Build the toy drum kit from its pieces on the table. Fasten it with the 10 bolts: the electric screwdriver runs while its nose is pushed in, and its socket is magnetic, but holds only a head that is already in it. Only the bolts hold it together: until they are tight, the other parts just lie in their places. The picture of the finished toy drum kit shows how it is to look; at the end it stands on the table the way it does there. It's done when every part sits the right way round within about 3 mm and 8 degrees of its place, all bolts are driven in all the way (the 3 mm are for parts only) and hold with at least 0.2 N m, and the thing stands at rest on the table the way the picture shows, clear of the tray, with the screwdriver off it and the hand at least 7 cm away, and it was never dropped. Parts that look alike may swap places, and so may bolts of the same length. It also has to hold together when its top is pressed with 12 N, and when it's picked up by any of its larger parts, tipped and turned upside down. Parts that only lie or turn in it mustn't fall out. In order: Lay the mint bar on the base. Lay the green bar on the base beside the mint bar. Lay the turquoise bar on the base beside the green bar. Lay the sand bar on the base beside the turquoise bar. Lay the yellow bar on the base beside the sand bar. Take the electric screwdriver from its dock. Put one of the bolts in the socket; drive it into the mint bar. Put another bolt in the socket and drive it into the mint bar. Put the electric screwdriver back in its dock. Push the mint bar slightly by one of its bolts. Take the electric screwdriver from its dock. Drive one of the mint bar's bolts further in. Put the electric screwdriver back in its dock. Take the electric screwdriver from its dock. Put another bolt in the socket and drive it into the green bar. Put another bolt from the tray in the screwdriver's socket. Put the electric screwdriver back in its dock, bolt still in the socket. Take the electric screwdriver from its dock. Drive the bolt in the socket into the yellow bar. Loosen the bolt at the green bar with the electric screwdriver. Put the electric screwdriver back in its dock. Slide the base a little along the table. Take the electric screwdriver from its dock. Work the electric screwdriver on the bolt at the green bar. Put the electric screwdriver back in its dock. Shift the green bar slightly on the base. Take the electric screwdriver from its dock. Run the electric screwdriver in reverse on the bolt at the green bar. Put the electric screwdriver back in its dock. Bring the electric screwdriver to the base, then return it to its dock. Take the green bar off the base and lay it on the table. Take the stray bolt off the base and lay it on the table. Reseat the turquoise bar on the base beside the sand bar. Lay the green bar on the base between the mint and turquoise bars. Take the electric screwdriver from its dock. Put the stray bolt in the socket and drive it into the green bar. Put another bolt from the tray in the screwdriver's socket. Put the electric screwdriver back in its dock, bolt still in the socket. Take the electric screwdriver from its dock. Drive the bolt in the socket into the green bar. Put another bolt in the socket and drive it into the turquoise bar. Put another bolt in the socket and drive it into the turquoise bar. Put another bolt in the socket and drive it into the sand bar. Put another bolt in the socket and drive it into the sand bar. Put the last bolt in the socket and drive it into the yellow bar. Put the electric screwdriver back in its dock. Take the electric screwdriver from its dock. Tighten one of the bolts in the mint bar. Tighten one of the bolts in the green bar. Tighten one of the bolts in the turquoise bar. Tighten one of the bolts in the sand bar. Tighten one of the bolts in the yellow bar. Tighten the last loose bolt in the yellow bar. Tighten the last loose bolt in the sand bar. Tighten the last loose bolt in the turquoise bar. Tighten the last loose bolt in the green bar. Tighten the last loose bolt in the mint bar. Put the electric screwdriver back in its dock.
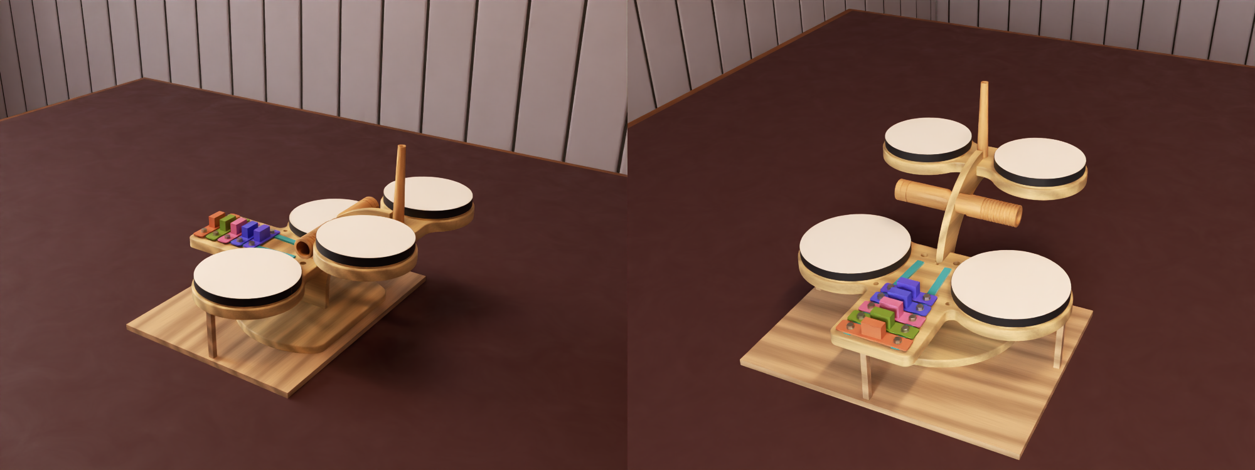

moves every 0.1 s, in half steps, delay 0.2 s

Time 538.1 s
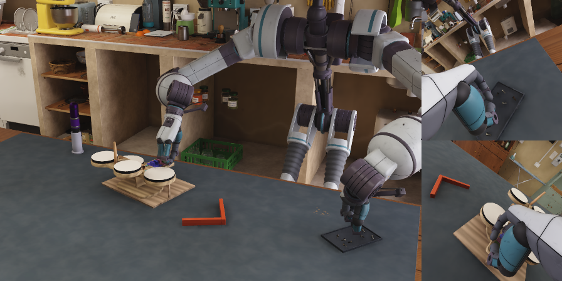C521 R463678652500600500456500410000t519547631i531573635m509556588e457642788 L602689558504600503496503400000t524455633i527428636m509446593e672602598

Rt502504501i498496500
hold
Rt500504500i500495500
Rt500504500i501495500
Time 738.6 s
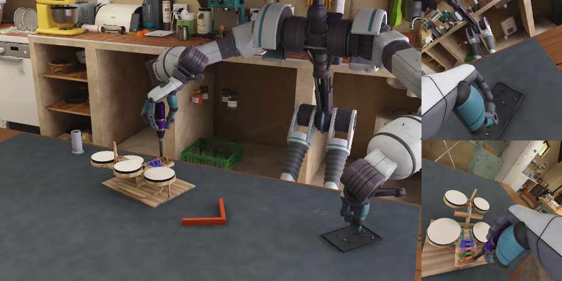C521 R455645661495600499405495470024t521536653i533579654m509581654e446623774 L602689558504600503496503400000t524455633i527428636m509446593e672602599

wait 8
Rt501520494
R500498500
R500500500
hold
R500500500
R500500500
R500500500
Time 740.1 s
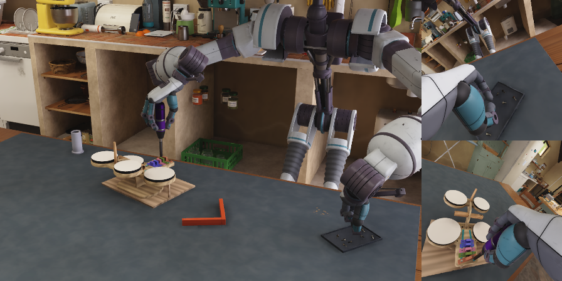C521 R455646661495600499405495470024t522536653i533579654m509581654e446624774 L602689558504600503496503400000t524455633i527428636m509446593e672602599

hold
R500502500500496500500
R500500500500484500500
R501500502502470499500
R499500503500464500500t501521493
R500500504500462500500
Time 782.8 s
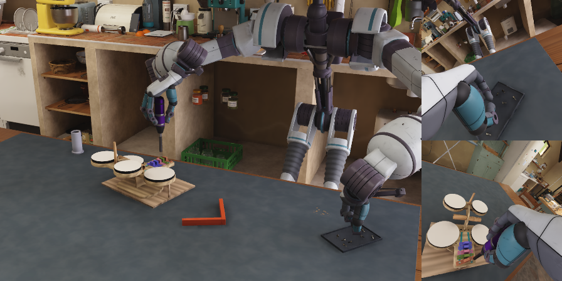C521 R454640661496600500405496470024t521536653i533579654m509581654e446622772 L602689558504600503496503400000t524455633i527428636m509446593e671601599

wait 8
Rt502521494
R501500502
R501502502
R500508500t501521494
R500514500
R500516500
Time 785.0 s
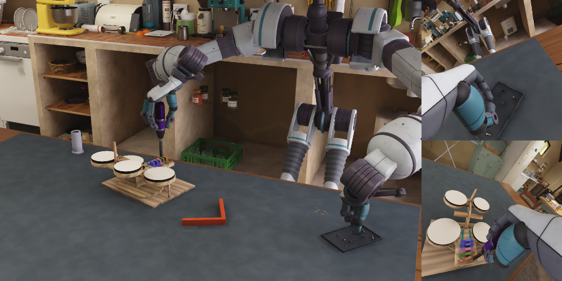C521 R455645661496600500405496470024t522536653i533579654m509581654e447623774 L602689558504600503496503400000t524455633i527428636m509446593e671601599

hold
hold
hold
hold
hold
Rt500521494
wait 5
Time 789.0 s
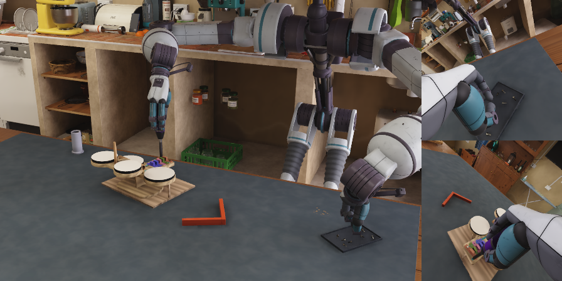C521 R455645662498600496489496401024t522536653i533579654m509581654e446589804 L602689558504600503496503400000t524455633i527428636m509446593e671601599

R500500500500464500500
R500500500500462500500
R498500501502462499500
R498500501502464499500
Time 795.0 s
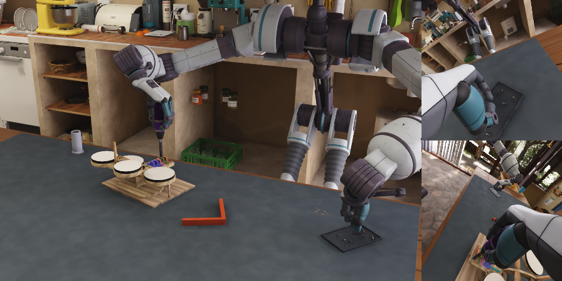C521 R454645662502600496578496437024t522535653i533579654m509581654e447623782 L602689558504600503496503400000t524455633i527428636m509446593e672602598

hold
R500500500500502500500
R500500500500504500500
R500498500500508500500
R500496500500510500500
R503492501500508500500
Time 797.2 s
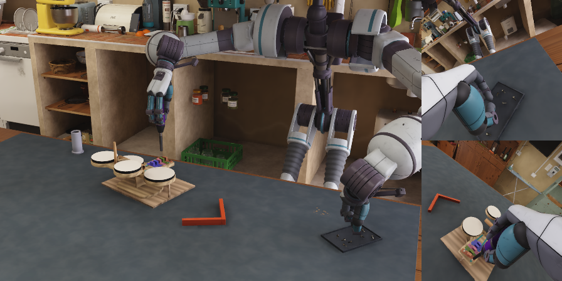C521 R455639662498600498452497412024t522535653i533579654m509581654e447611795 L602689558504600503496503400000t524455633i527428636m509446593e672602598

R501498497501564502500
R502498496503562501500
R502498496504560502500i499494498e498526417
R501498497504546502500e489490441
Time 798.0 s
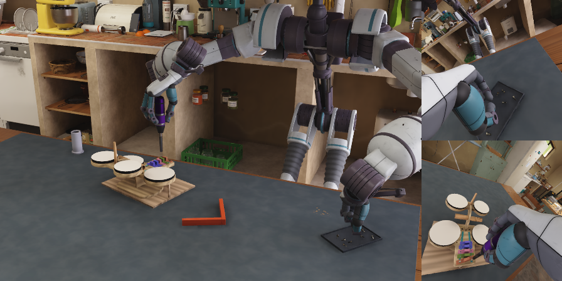C521 R455639661497600501405497470024t522535653i534579654m509581654e446623772 L602689558504600503496503400000t524455633i527428636m509446593e672601599

Rm499487495
hold
hold
hold
hold
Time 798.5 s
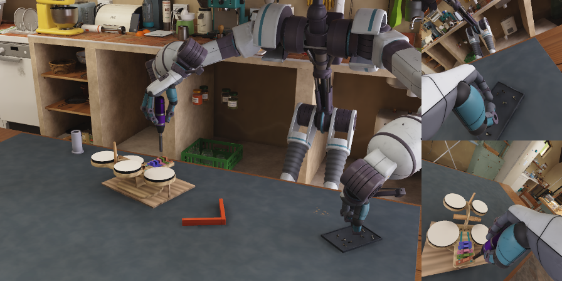C521 R455639661496600501405497470024t522536653i534579654m509581654e446623771 L602689558504600503496503400000t524455633i527428636m509446593e672601599

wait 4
Ri498494498
R500498500500502500500
hold
Rt501522493i499493498
hold
hold
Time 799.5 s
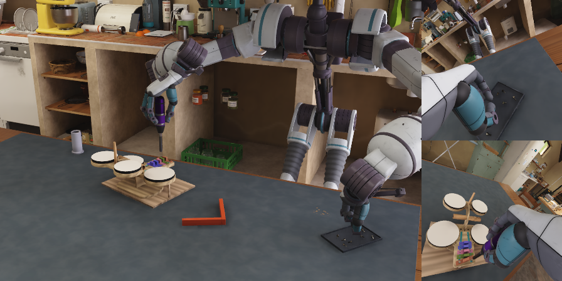C521 R455639661496600501405497470024t522536653i533579654m509581654e446623771 L602689558504600503496503400000t524455633i527428636m509446593e672601599

R501500502e497492502
R502506499t501522493e493486504
R500510500502500499500e494484506
R500514500e494484506
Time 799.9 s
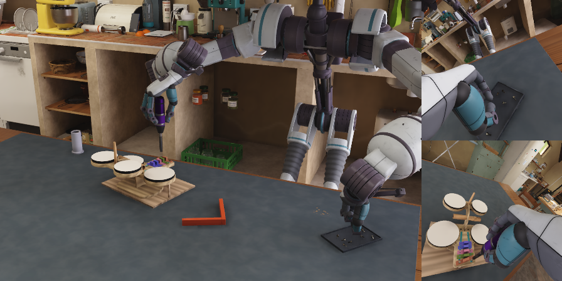C521 R455640661496600501405497470024t522536653i533579654m509581654e445622771 L602689558504600503496503400000t524455633i527428636m509446593e672602598

R500514500m499486495
R500512500501500502500
R499504498
R502504499
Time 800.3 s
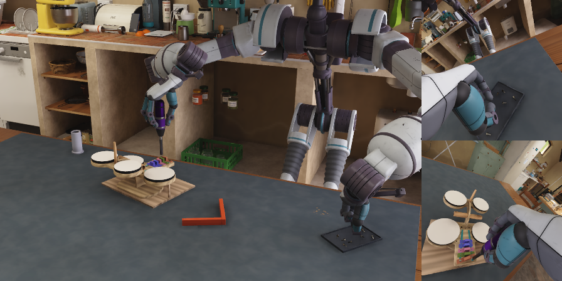C521 R455643661497600502405498470024t522536653i533579654m509581654e445620772 L602689558504600503496503400000t524455633i527428636m509446593e672602598

hold
hold
R500498500
hold
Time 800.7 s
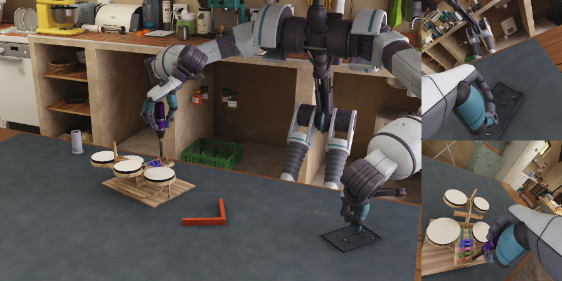C521 R455644661496600502405497470024t522536653i533579654m508581654e445621772 L602689558504600503496503400000t524455633i527428636m509446593e672602598

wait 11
Rt500521493
R498498501
R498500501m500486494
Rt500522493
R501500502i499492498
R501502502t500523493
hold
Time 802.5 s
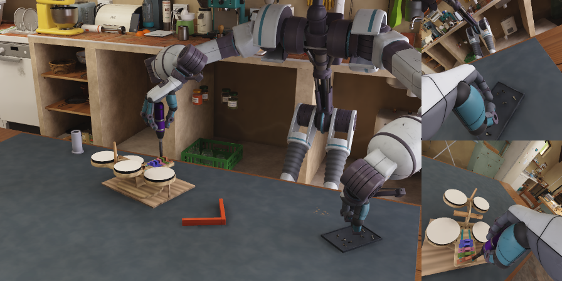C521 R454645661496600502405497470024t522536653i533579654m509581654e445621773 L602689558504600503496503400000t524455633i527428636m509446593e672602598

R500502500
R500502500500498500500
R500502500500486500500t501522493
R500500500500472500500
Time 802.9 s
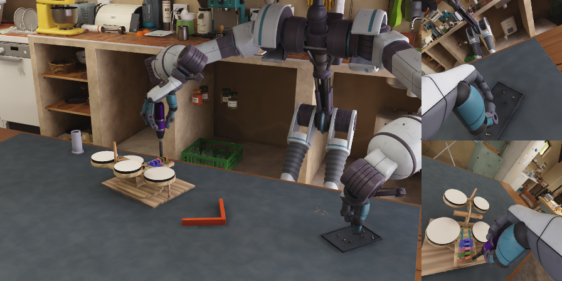C521 R454645661496600502405497470024t522536653i534579654m509581654e445621773 L602689558504600503496503400000t524455633i527428636m509446593e672602598

R499500503500464500500
R499500503499464498500
R499500503499462498500
R499498503499462498500
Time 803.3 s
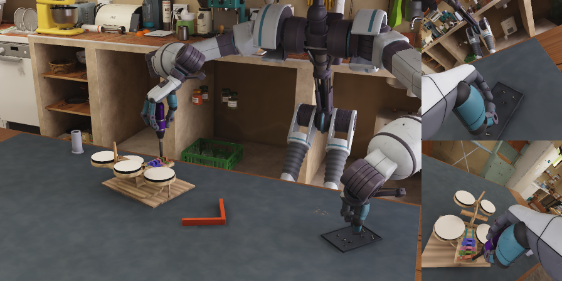C521 R455645661496600502414497449024t522536653i534579654m509581654e444615781 L602689558504600503496503400000t524455633i527428636m509446593e672602598

R499496503500462500500
R498496501497462499500
R500498500497462499500
R500498500499462498500
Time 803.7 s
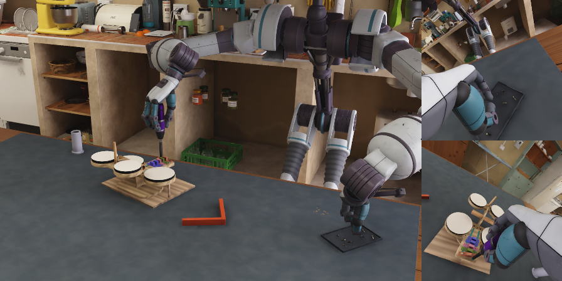C521 R454645661495600500433497426024t522536653i534579654m509581654e444606791 L602689558504600503496503400000t524455633i527428636m509446593e672602598

R500500500499464498500
R499498503499464498500
R500498504500462500500
R499500503500462500500
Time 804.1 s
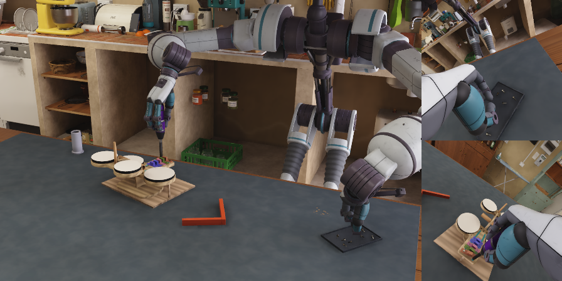C521 R455645661496600500452498412024t522536653i534579654m509581654e445598798 L602689558504600503496503400000t524455633i527428636m509446593e672602598

R497500502499462498500
R497498502499462498500
R497500502499462498500
R497500499499464498500
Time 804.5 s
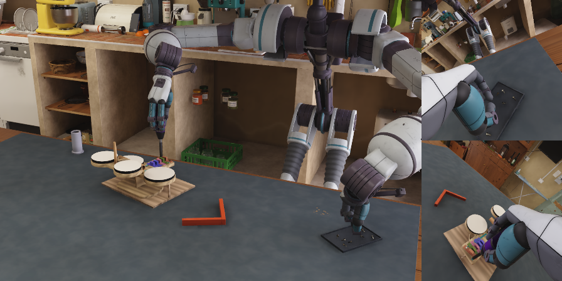C521 R455645662496600498481498402024t522536653i534579654m509581654e445591802 L602689558504600503496503400000t524455633i527428636m509446593e672602598

R497500499499464498500
R498500501500462500500
R500498500500462500500
R500498500500464500500
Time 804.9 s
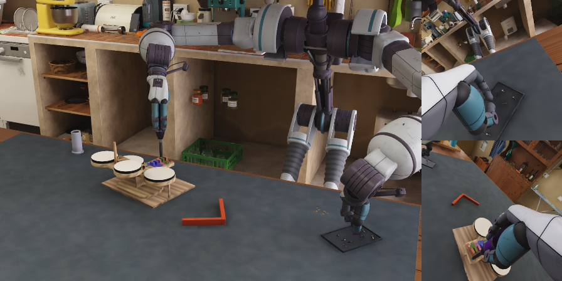C521 R454645662497600497505497400024t522536653i534579654m509581654e445590802 L602689558504600503496503400000t524455633i527428636m509446593e672602598

R498500501500464500500
R498500501499462498500
R498500501501462497500
R498500501502464499500
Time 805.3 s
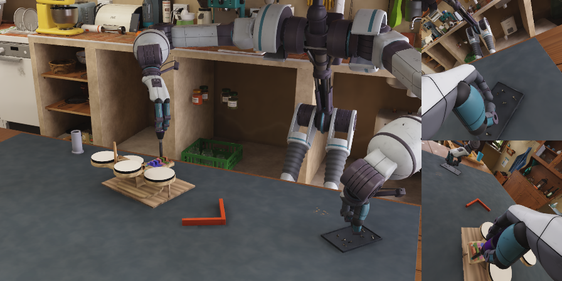C521 R454645662497600496531497405024t522536653i534579654m509581654e445594800 L602689558504600503496503400000t524455633i527428636m509446593e672602598

R500500500500464500500
R500500500500464500500
R500500500502464499500
R497500499503464501500
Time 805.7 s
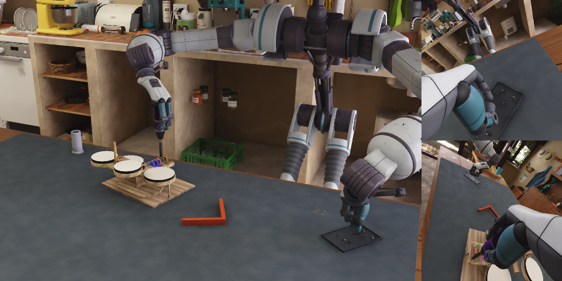C521 R454645662499600495555496417024t522536653i534579654m509581654e444601796 L602689558504600503496503400000t524455633i527428636m509446593e672602598

R497500499501462502500
R500500500500464500500
R500500500502476499500
hold
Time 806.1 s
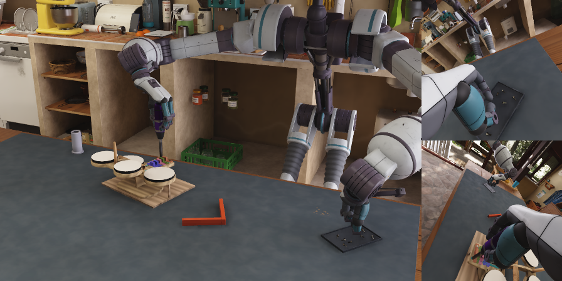C521 R454645662500600495575496434024t522536653i534579654m509581654e444609788 L602689558504600503496503400000t524455633i527428636m509446593e672602598

hold
hold
hold
hold
Re523590476
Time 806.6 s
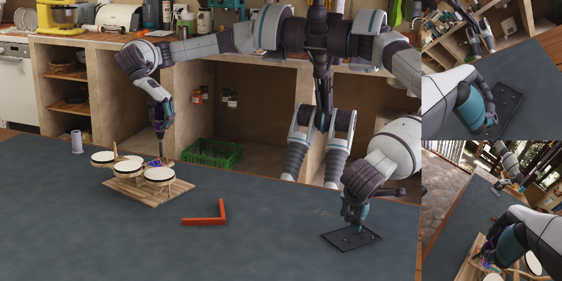C521 R454645662501600496578497437024t522536653i534579654m509581654e444610786 L602689558504600503496503400000t524455633i527428636m509446593e672602598

hold
hold
hold
R503502501501500502500
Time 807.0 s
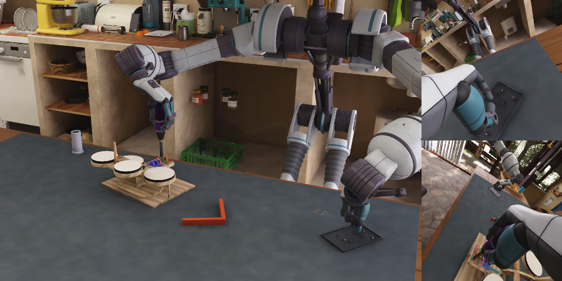C521 R454645662501600495578496437024t522536653i534579654m509581654e447621783 L602689558504600503496503400000t524455633i527428636m509446593e672602598

R500502500
hold
hold
hold
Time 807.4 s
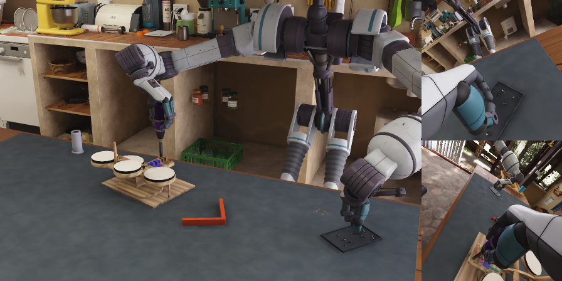C521 R454645662500600496578497437024t522536653i534579654m509581654e447621783 L602689558504600503496503400000t524455633i527428636m509446593e672602598

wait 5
R500502500500504500500
R500500500500506500500
R500498500500508500500
R497496499500510500500
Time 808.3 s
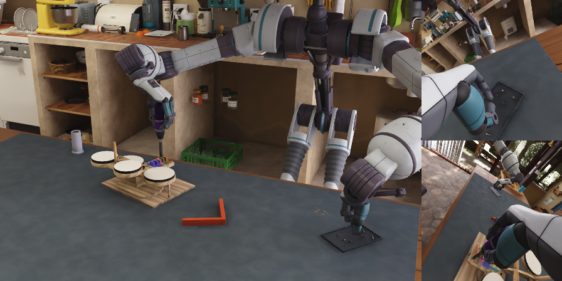C521 R454645662500600496576497436024t522536653i534579654m509581654e447621784 L602689558504600503496503400000t524455633i527428636m509446593e672602598

R498492501500510500500
R501486502498516501500
R504480502498530501500
R505478504497544499500
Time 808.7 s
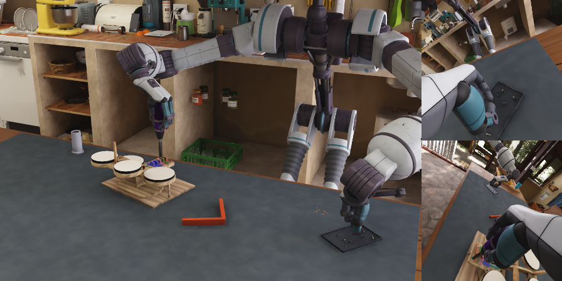C521 R454644662500600496572497431024t522536653i534579654m509581654e447619786 L602689558504600503496503400000t524455633i527428636m509446593e672602598

R502480503497554499500
R503484501498560501500
R504486500498564501500
R503490498498564501500
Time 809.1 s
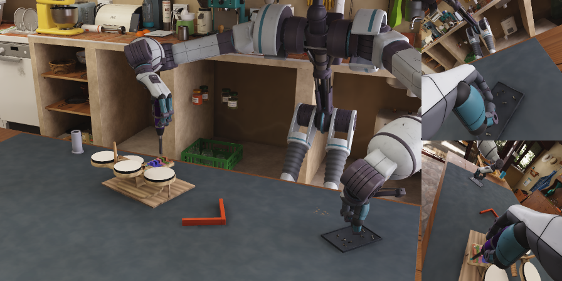C521 R454641662498600496546497411024t522536653i534579654m509581654e447609797 L602688558504600503496503400000t524455633i527428636m509446593e672602598

R503494498498562501500
R502494496497564502500
R502496496498566501500
R502496496498566501500
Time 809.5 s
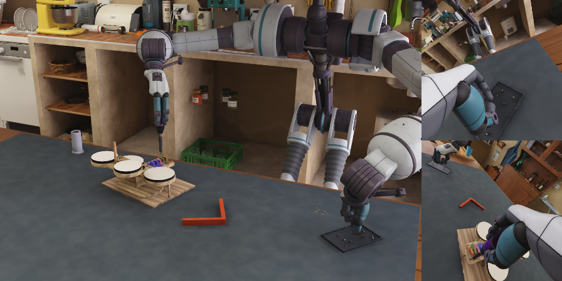C521 R455640662496600497502497400024t522536653i534579654m509581654e446599802 L602689558504600503496503400000t524455633i527428636m509446593e672602598

R502496496498564501500
R501496497499566503500i498492497
R501496497501568502500
R501496497501566502500
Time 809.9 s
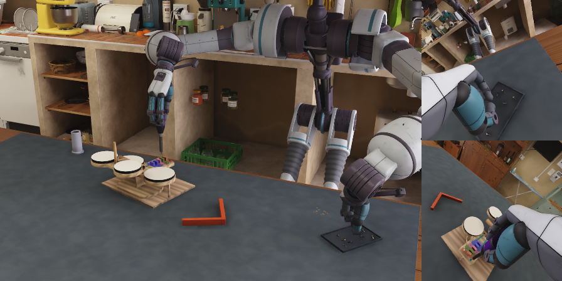C521 R455640662495600498456496410024t522536653i534579654m509581654e446609796 L602689558504600503496503400000t524455633i527428636m509446593e672602598

R500498496501564502500t500523493m500486494
R500498496502562503500t500524493i498491498m500485494
R502498496502562503500t501525492e502542409
R502496496504552502500e493504429
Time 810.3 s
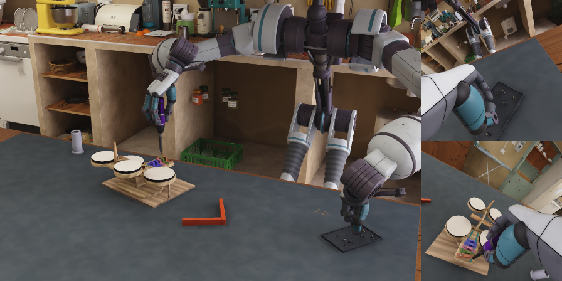C521 R455640661496600500420496440024t522536653i533579654m509581654e448624780 L602689558504600503496503400000t524455633i527428636m509446593e672602598

R501496497503536501500t501524492i499492497m499486494e488480454
R500496500503520501500t501523493
Re495492489
Ri498493498
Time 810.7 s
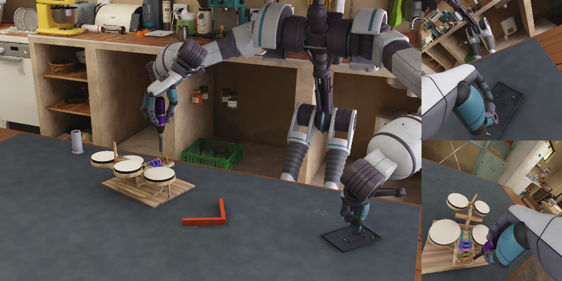C521 R455640661496600502405497469024t522536653i533578654m509581654e446624770 L602689558504600503496503400000t524455633i527428636m509446593e672602598

hold
hold
Rt501524493i499492498
hold
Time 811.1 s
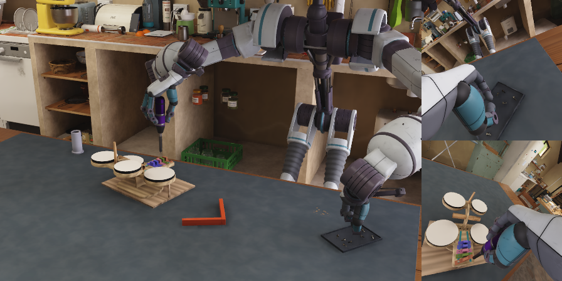C521 R455640661495600503405496470024t522536653i533579654m509581654e446623770 L602689558504600503496503400000t524455633i527428636m509446593e672601599

hold
hold
Rt500523493
Rt500522493
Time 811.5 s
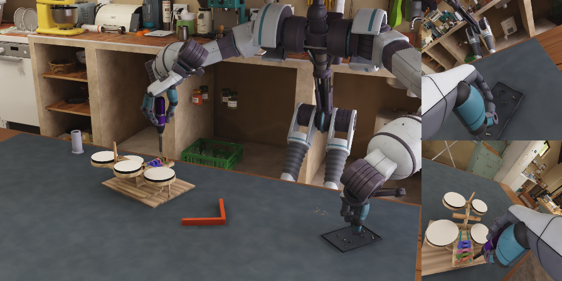C521 R455640661495600503405496470024t522536653i533579654m509581654e446623770 L602689558504600503496503400000t524455633i527428636m509446593e672601599

Ri499493498
Rm500487495
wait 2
Rt500521494
hold
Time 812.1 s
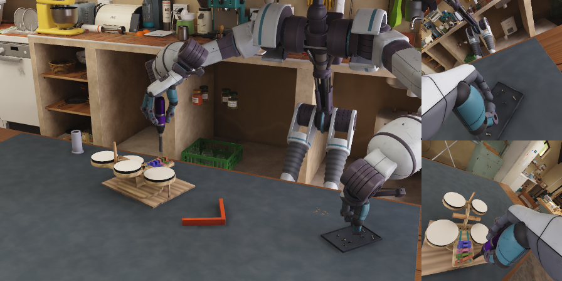C521 R455640661495600503405496470024t521536653i533579654m509581654e446623770 L602689558504600503496503400000t524455633i527428636m509446593e672601599

hold
R500502500e498494504
R500506500e494486509
R500512500497500499500i498494498e494482513
R499516503
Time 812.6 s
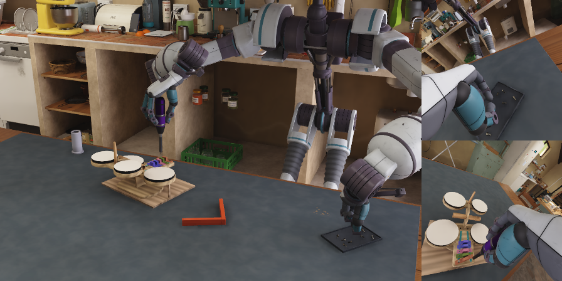C521 R455641661495600503405496470024t521535653i533579654m509581654e445622770 L602689558504600503496503400000t524455633i527428636m509446593e672601599

R500514504t500520494e498490515
R499510503499500498500t501521494
R500506500
R500506500t501522493i499493498
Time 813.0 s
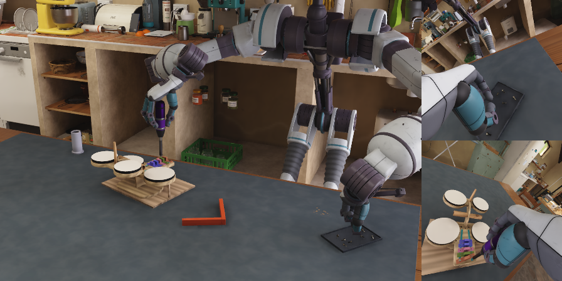C521 R455644661496600502405497470024t522535653i533579654m509581654e445620773 L602688558504600503496503400000t524455633i527428636m509446593e672601599

hold
hold
hold
hold
hold
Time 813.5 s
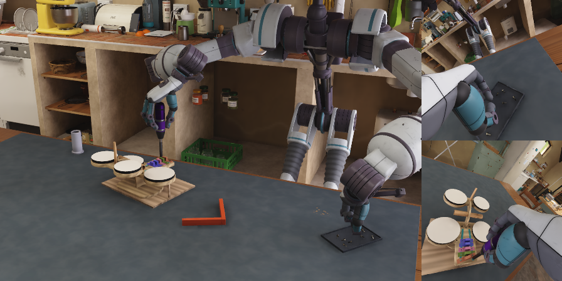C521 R455645661496600502405497470024t522536653i533579654m509581654e445620774 L602689558504600503496503400000t524455633i527428636m509446593e672601599

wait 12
R499498503
R499500503
hold
R500500500
hold
hold
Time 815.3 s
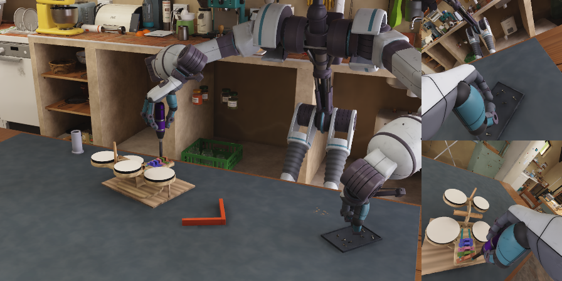C521 R454645661496600502405497470024t522536653i533579654m509581654e445620774 L602689558504600503496503400000t524455633i527428636m509446593e672601599

R500502500
R500500500500492500500m499486494
R501500502500478500500
R499500503500468500500t501522493
R499500503500462500500t501523493
R499500503500462500500
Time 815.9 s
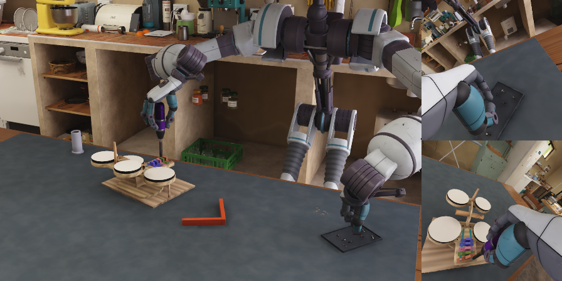C521 R455645661496600502408497461024t522536653i533579654m509581654e445616779 L602689558504600503496503400000t524455633i527428636m509446593e672601599

R499500503499462498500
R499500503499462498500
R498500501497462499500
R500500500497462499500
